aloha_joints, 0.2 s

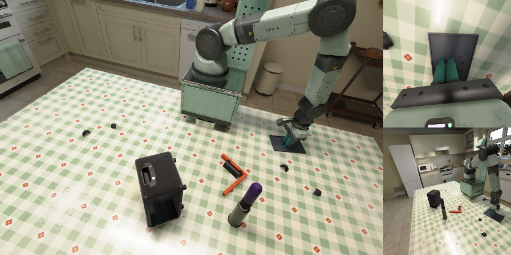R joints -72 58 10 112 -37 14 -2, 68 392 15, 0 0 -100, -90 -45 0, 6. Camera 764 76 651, -70 -14 -70, -28 95 9
[-1.260, 1.004, 0.178, 1.949, -0.652, 0.246, -0.037, 0.06]

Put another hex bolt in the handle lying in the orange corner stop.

[-1.256, 0.991, 0.184, 1.954, -0.643, 0.260, -0.032, 0.00]
